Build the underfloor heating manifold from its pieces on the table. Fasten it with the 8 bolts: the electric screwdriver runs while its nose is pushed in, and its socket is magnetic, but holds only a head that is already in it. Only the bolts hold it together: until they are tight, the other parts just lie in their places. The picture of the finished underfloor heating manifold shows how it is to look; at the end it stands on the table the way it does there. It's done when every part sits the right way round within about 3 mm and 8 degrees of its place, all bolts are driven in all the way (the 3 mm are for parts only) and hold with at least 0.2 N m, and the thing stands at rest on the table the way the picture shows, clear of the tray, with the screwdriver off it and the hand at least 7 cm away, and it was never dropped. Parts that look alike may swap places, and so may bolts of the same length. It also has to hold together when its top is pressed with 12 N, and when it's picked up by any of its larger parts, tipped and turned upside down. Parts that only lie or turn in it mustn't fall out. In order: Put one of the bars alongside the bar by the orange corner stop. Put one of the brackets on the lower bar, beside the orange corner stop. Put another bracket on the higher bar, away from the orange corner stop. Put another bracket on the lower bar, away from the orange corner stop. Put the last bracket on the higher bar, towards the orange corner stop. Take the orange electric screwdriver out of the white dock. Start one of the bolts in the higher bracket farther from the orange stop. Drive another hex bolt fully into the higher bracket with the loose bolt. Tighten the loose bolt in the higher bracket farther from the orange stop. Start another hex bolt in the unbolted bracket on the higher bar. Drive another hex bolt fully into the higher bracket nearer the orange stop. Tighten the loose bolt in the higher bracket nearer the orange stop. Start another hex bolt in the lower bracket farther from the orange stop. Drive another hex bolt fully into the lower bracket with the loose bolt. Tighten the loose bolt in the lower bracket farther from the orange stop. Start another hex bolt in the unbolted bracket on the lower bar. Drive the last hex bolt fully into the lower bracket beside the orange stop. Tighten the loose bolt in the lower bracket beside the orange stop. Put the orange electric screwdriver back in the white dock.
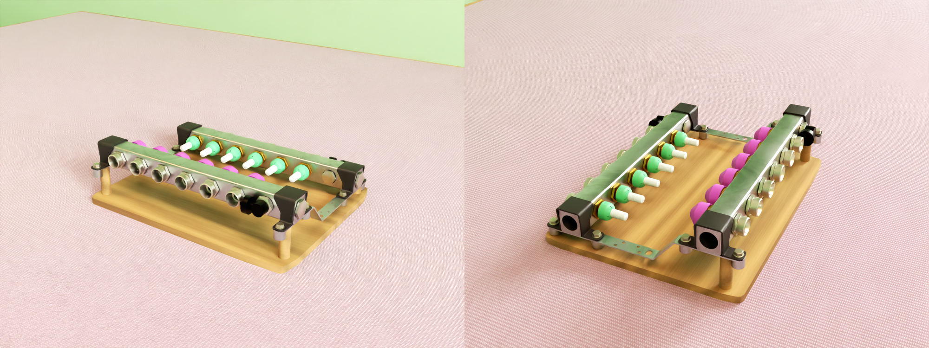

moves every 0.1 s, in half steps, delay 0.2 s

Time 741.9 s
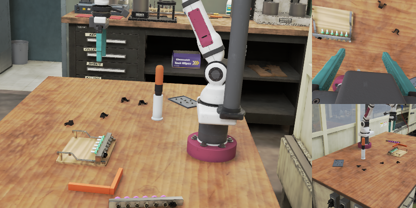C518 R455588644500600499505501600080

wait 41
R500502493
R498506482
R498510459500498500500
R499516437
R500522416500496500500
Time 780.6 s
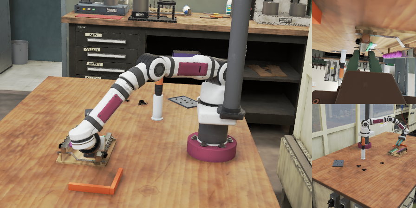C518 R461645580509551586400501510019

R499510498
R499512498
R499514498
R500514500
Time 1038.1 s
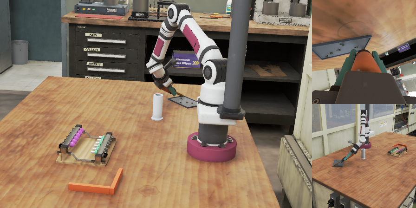C518 R524646748536565567428473565032

R503502501484486477500
R502500503495496496500
R502500503509508515500
R500500504520516532500
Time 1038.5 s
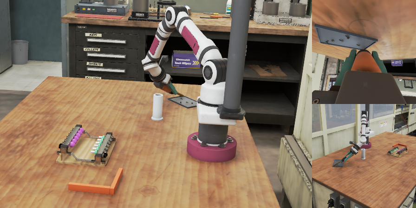C518 R525646748543566562418500557032

R499500503529524543500
R499500503532528548500
R500500504534528552500
R500498504531528551500
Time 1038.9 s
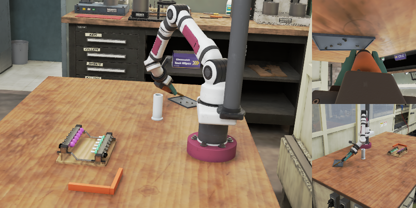C518 R524646748536565568429472564032

R500498504528526546500
R500500504522522536500
R500500504514514522500
R501498502506506510500
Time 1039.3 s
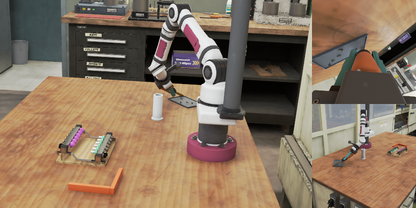C518 R524646749528560575456438565032

R502496499
R502494496
R502490492498500501500
R503486486494498499500
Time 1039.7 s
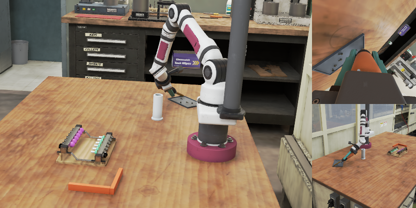C518 R524646749527558577464432564032

R507482481489494497500
R511482479486494497500
R512484481487496498500
R509488488490496499500
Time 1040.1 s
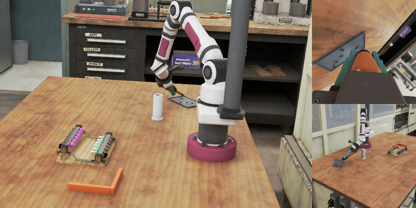C518 R525643746525562574461436566032

hold
hold
hold
hold
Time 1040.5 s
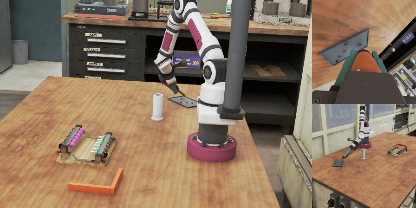C518 R526641743524566571459440569032

hold
hold
hold
hold
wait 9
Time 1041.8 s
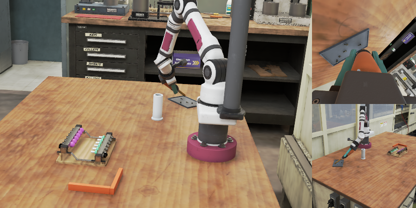C518 R526641743524566571459440569032

hold
hold
hold
hold
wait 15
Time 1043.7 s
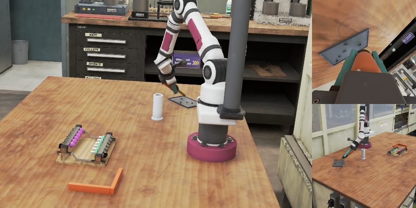C518 R526641743524566571459440569032

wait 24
R493496497500502500500
R483494496502504503500
R464488491506506506500
R442482486509506511500
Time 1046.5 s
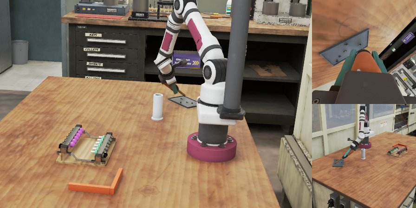C518 R526641743525566571460440570032

R421476478509510515500
R409472474511512519500
R404470470513512520500
R401470465511512522500
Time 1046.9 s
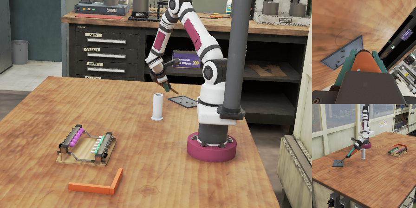C518 R513637740524564573470433568032

R401470460512514523500
R405470455512514523500
R408470453510512524500
R409470450508512525500
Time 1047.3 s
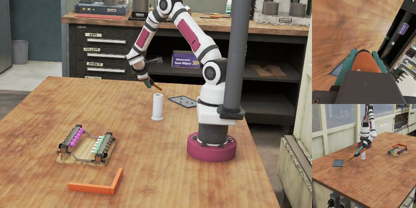C518 R493631732522560577487424564032

R409470448508512525500
R410472445508514525500
R412474441507514526500
R415476437505514527500
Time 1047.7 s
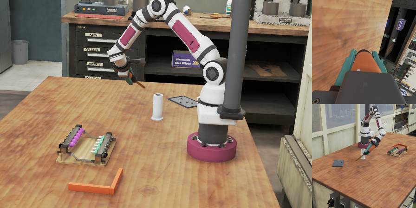C518 R474625721519559578506419559032

R419476432505512527500
R424476425505514527500
R428476420503514528500
R431478418502514529500
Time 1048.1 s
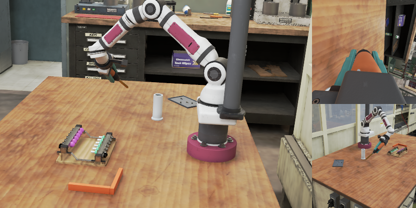C518 R457620708516559579527420554032

R434478416500514531500
R437478417499514529500
R442478413498514527500
R446478409496516528500
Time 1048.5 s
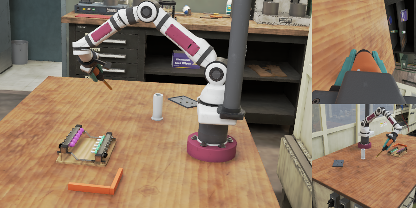C518 R443616690513562578549428549032

R450478404494516529500
R452478403494516529500
R458480404492516529500
R465482402489516528500
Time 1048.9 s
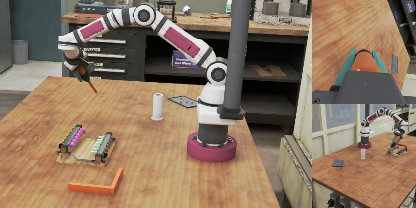C518 R433612671509566575567441545032

R472484400488516526500
R477484394488516526500
R483486391485516526500
R488488392484518524500
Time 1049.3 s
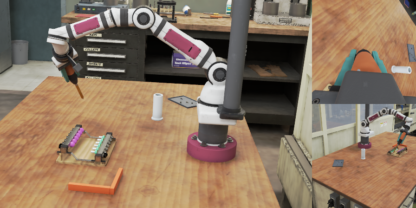C518 R426608650504573569582458540032

R495494393480518521500
R504498392479518520500
R512500389479516520500
R521504389477516516500
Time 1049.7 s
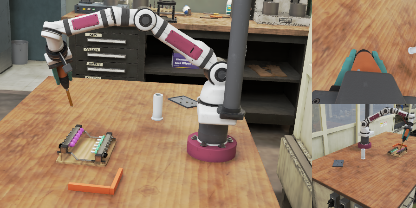C518 R424606628499581559592477533032

R527510387476518515500
R531514390474518511500
R532520396473516510500
R535526404474516507500
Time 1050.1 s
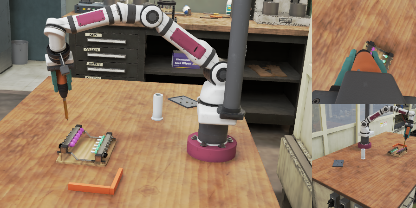C518 R429608605496588546597492524032

R533530419477514505500
R528532438482510502500
R518528461488506500500
R509518480
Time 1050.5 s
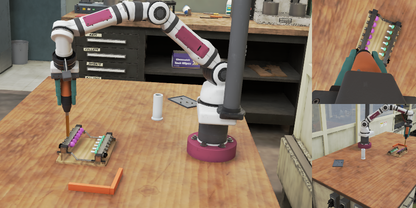C518 R435614586496595532599500514032

R503508493496502500500
R502504499498500501500
hold
R500498500
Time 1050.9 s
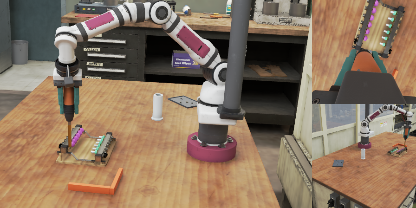C518 R437617582496596527599500512032

hold
hold
hold
hold
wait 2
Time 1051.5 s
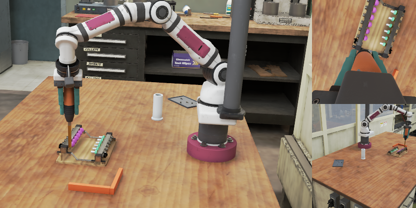C518 R437618582496596528599500513032

hold
hold
hold
hold
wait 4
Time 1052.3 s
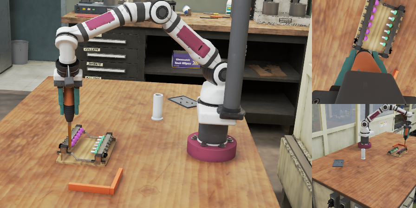C518 R437617582496596528599500513032

hold
hold
hold
hold
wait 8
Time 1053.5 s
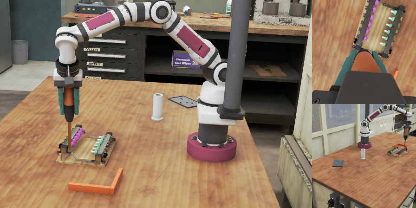C518 R437618582496596528599500513032

hold
hold
hold
hold
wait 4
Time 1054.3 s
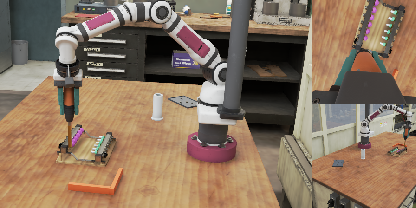C518 R437618582496596528599500513032

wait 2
R500500500
R500502500
R501506497
R501510497
R502512499
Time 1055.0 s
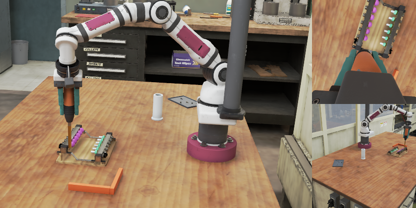C518 R437618582496596528599501513032

R502510499
R500506500
R500502500
hold
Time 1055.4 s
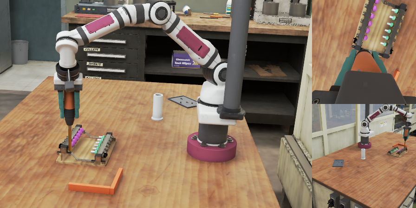C518 R437621582496596528599500513032

R500498500
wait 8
R500500500
hold
R497500499
hold
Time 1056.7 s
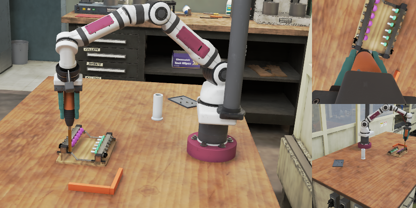C518 R437621582496596528599500513032

R502498499
R503498498
R500498500
hold
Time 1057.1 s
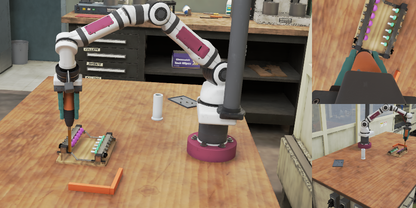C518 R437621582496596528599501513032

R501498497
hold
R501498502
hold
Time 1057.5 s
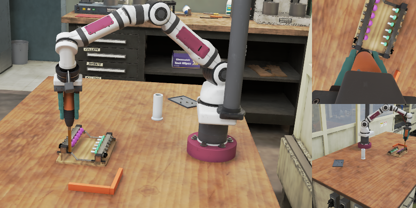C518 R437621581496596528599501513032

R497500499
R498500497
R502500499
R503500501
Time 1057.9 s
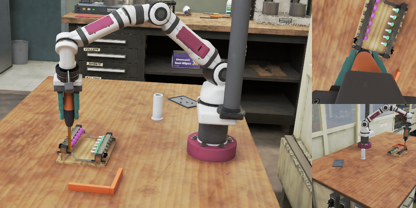C518 R437621582496596528599500513032

R500500500
R496500498
R501500497
R504498500
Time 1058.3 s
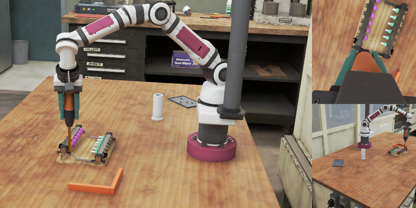C518 R437621582496596528599500513032

R501500502
R497500502
R499500498
R502500496
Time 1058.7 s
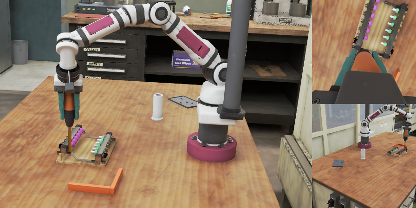C518 R437621582496596528599500513032

R501500502
R500500504
R500500500
R500500496
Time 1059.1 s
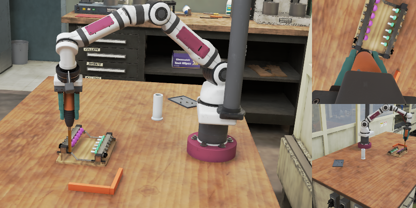C518 R437621582496596527599501513032

R501500497
R501502502
hold
hold
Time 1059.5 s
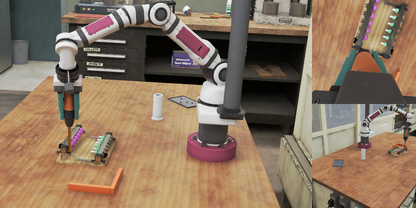C518 R437621582496596528599501513032

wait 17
R500504500
R500506500
R500506500
R500506500
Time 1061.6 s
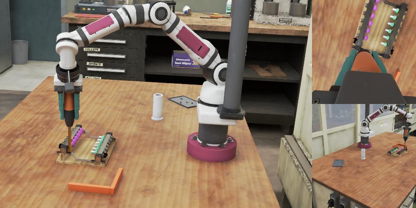C518 R437622582496596528599501513032

R500506500
R500506500
R500506500
R502506499
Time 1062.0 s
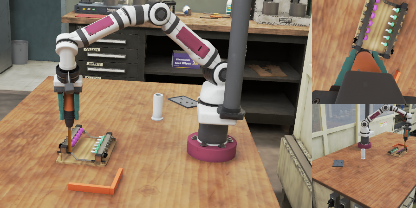C518 R437622582496596528599501513032

hold
hold
hold
hold
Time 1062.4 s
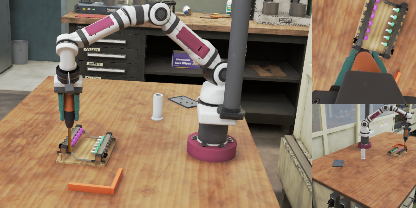C518 R437622582496596528599501513032

R500504500
hold
hold
hold
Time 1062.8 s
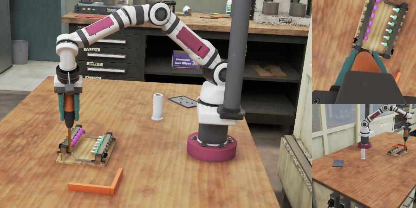C518 R437622582496596528599501513032

R500502500
R500500500
R500500500
R502500499
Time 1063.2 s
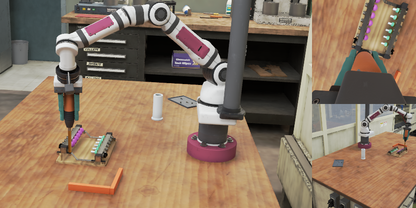C518 R437622582496596528599501513032

hold
hold
hold
hold
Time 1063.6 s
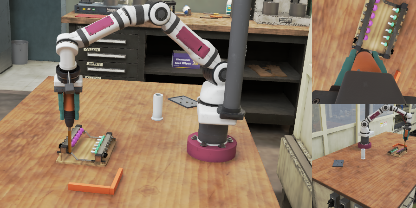C518 R437622582495596528599501513032

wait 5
R500500500499498498500
R500498500499494498500
R501496502499492498500
R500494500499492498500
hold
